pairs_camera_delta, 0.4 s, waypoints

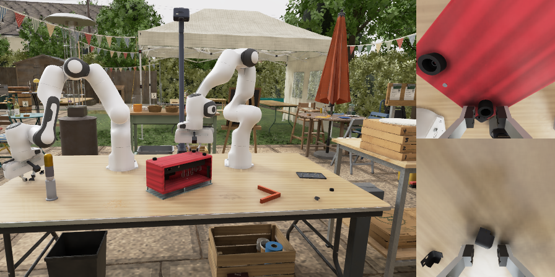R -927 201 1486, 5 94 34, -46 33 -82, 31. L -75 55 1510, -3 98 19, -100 -1 -7, 28. Camera 1281, 2 -98 -19

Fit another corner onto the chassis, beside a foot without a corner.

R: position x=+0 y=+1 z=+0 grip=-3 | L: position x=+0 y=+0 z=+0 rotation rx=+0.1 ry=+0.0 rz=+0.0
